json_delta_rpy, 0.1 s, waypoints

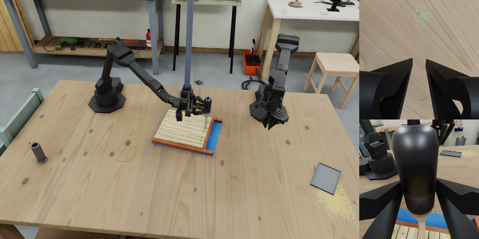R 270 118 169, -1 97 -24, 100 1 0, 36. L 359 392 152, 2 0 -100, 72 69 1, 17. Camera 1300 84 1005, -74 -7 -66, -10 100 0

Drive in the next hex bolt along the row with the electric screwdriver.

{"right": {"position": {"x": 0.0, "y": 0.1, "z": 0.2}, "rotation": {"roll": 0.8, "pitch": 0.1, "yaw": 0.0}, "grip": 0.48}, "left": {"position": {"x": 0.0, "y": -0.3, "z": -0.7}, "rotation": {"roll": 0.0, "pitch": 0.1, "yaw": -0.1}}}
